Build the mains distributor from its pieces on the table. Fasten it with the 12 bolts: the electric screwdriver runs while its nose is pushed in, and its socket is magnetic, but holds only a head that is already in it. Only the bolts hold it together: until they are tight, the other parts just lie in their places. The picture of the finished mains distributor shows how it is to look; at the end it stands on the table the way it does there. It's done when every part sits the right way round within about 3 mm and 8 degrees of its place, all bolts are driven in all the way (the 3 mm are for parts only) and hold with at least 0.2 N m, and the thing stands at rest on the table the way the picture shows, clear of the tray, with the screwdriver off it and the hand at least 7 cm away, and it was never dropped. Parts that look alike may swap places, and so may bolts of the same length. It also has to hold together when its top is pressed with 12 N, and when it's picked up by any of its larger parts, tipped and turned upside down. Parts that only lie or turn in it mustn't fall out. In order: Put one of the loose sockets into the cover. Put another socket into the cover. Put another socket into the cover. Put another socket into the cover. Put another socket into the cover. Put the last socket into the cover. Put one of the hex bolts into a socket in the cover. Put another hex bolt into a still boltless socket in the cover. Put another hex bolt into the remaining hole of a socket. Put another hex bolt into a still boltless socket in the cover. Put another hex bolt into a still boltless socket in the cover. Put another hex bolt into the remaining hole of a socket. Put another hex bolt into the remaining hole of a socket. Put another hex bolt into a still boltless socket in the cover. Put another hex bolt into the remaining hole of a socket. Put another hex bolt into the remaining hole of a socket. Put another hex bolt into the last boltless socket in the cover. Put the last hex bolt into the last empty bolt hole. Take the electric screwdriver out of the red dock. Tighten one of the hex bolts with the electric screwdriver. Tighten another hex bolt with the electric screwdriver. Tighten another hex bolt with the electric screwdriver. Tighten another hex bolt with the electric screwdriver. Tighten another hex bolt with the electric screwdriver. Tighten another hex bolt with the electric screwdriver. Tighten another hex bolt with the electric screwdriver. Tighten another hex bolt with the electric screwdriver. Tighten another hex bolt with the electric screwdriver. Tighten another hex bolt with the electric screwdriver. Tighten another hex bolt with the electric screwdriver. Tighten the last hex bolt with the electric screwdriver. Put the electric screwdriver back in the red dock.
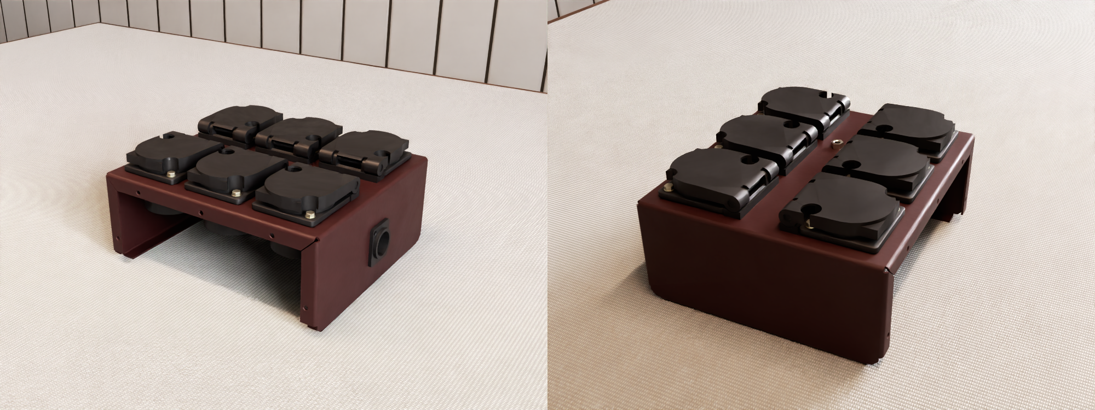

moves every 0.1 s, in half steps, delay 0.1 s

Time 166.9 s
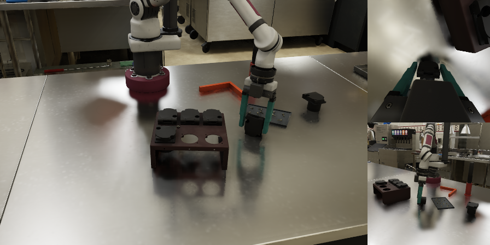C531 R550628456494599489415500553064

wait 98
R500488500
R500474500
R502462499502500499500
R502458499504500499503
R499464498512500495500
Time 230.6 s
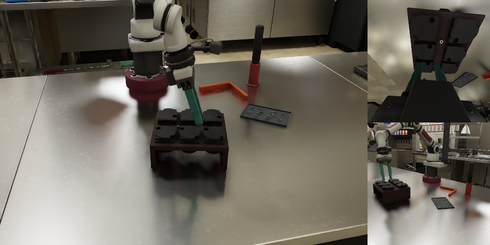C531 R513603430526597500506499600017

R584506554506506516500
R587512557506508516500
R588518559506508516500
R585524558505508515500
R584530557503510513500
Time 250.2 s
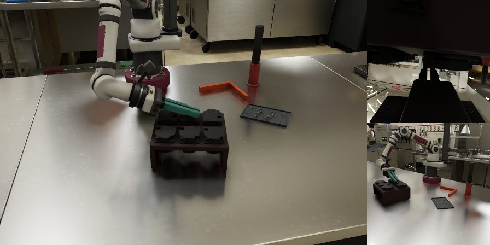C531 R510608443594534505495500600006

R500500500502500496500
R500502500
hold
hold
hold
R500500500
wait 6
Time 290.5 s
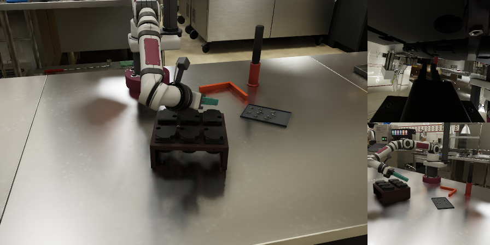C531 R522606458553547571417513554009

R554512535459462499500
R553514534459462499500
R552516532459462499500
R550518530459462499500
R549518529459462499500
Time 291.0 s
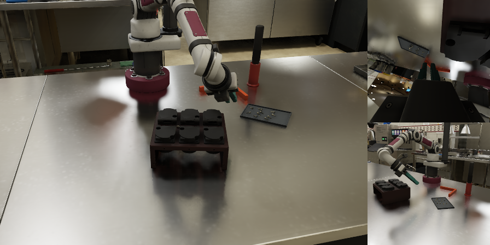C531 R536610467529572563405527513009

R549520529459462499500
R552520529458462497500
R553520531458462497500
R554522532459462499500
R553522534459462499500
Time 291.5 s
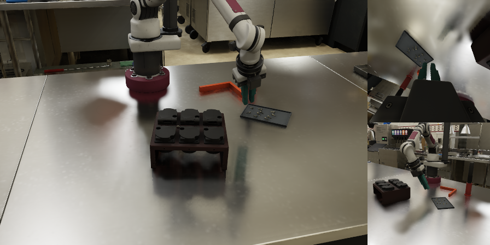C531 R550615474512591539408525469009

R553522534459464499500
R552526532459464499500
R550530530461464497500
R545532527465468496500
R539530524472474495500
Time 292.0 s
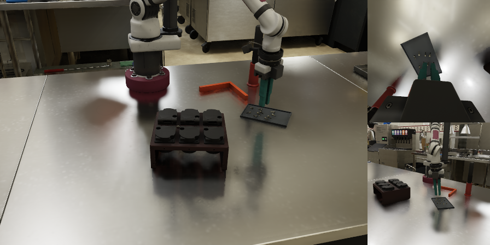C531 R564622483505600505426507433009

R529528518482480497500
R515524511490488498500
R507518505495496497500
R501512502
R498508501500500500500
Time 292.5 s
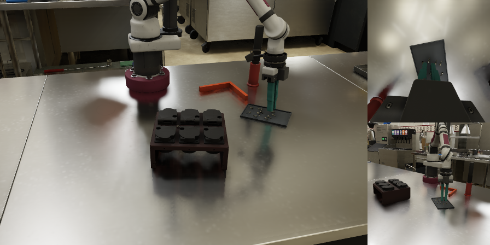C531 R570629486507600493435500424009

R498508501
hold
hold
hold
hold
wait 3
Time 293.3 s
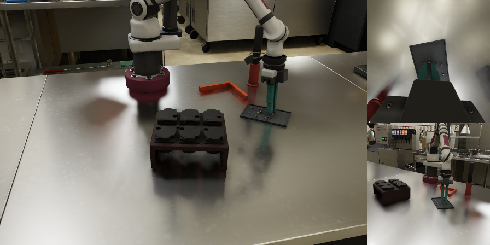C531 R570630486507600494435500424009

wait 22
R497502500500498500500
R493506504500496500491
R493506504500496500500
hold
R500504500
R500510500
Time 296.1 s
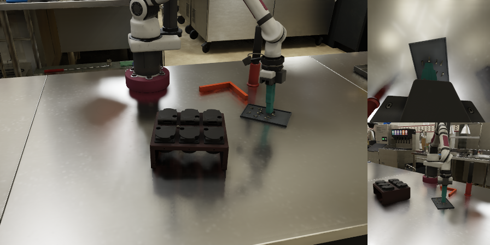C531 R569631487507600494437500423000

R500510500
R500504500500500500514
R500500500500500500510
R500500500
hold
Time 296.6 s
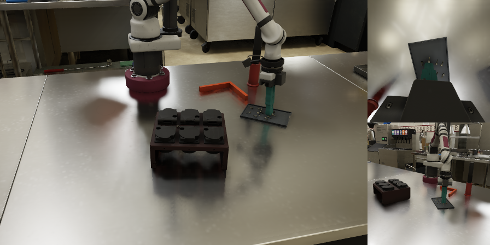C531 R569632487507600494437500423012

hold
R503500497
R508500493
R506502495
R503504497
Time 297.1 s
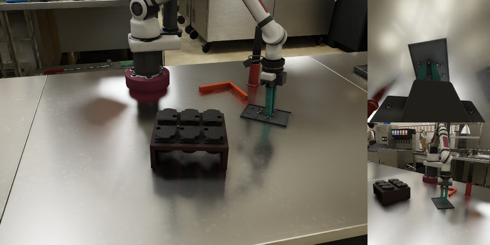C531 R570632486507600494437500423010

hold
hold
R500502500
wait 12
R500502500498500501497
R500502500498500501504
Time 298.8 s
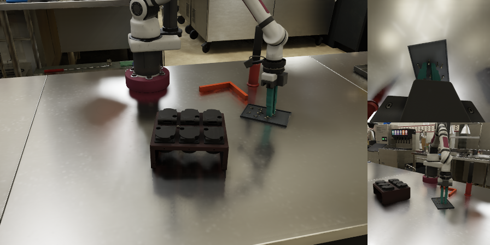C531 R570633486507600494437499423010

hold
R500502500500500500506
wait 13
R499502498
R496492498
R492480497500498503500
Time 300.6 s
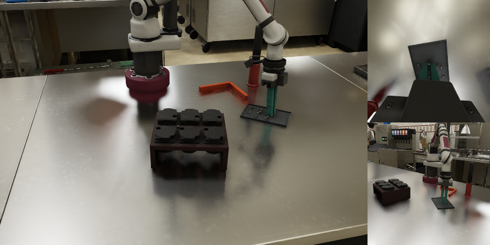C531 R570632486507600494437499423006

R481466490504494510500
R466460482506490519500
R448456471509486529500
R430456462512484538500
R417456456514482544500
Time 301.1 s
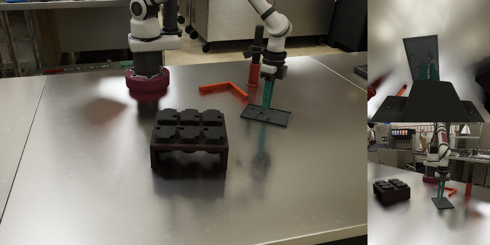C531 R561623481491600499444494417006

R410458451515478548500
R406460449516478549500
R403460449515478551500
R403462452515478551500
R403464455516478552500
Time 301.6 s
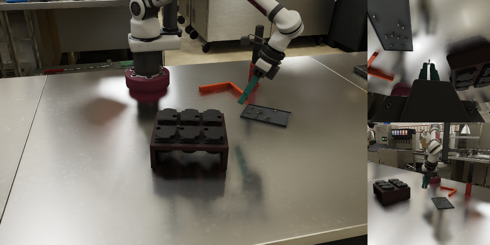C531 R536611468451587507465487407006

R404468459516478552500
R405472461516480552500
R406476462515480551500
R408480461515480551500
R419488464514480544500
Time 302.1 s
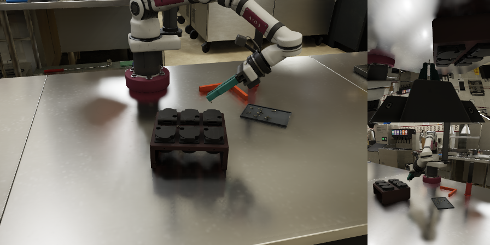C531 R509603456415553505490493401006

R434496470512484538500
R455504478508488528500
R473512487506492519500
R486514493
R496510498
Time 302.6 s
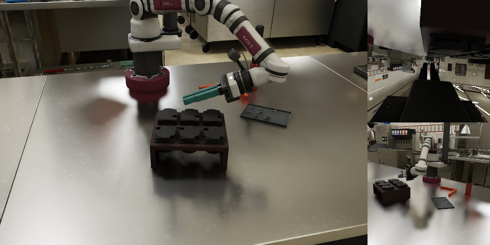C531 R498604451406533500500499400006

R500508500500498500500
R500508500
R500506500
hold
hold
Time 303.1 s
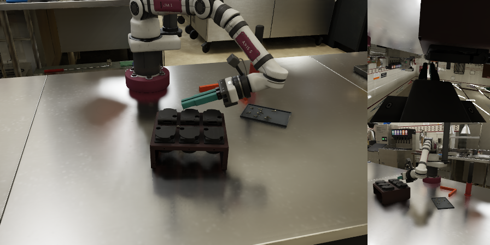C531 R498606452406533499501499400006

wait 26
R498502501
R497508505
R497510505
R498510501
R500508500
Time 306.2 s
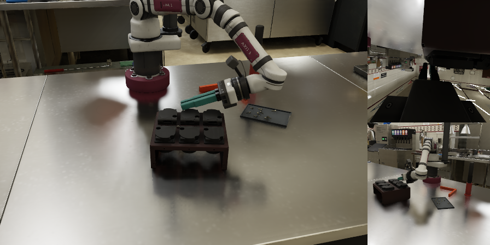C531 R498608452405533499501499400006

hold
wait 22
R500502500500500500514
R500502500500500500504
hold
R500502500502500499500
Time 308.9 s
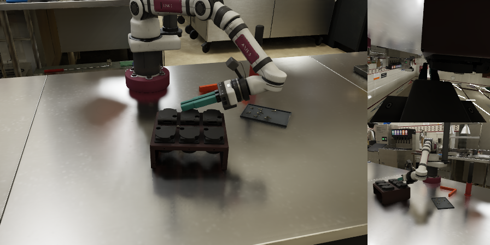C531 R498608452405532499501498400011

hold
hold
hold
hold
hold
